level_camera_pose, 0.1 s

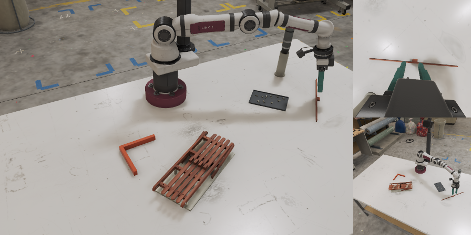R 579 767 1144, 17 98 -6, -30 0 -95, 34. Camera 827, 0 63 78, 100 0 0
R645692536517598494470500405034

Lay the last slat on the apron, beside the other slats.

R646694535519598498470503405034
